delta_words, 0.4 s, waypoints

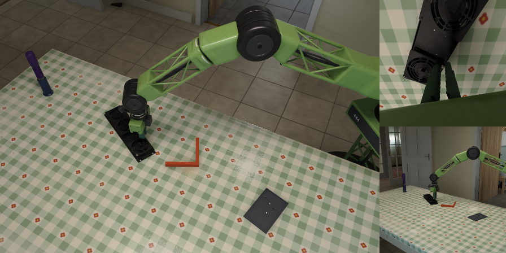R -190 1056 795, 0 100 0, 23 -1 97, 12. Base. Camera 1084, 0 78 63, 100 0 0

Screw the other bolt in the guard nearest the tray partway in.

R down 3 tipaway 0 close 1 B500500500
